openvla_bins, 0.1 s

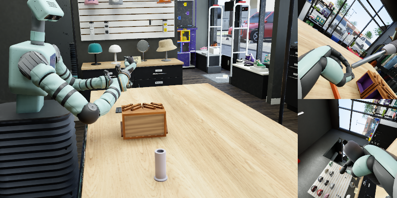R -118 -226 1556, -37 -74 57, 92 -19 35, 0, tips 11 47 97, 17 25 96, 5 35 64. L -121 -73 1649, 34 31 -89, -94 11 -32, 0, tips 15 -34 90, 16 -45 92, 5 -37 59. Base. Camera 543, -3 -96 -27

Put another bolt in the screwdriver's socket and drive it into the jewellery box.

129 126 130 125 132 131 0 128 128 128 128 128 128 128 128 128 128 128 128 128 128 128 0 128 128 128 128 128 128 128 128 128 128 128 128
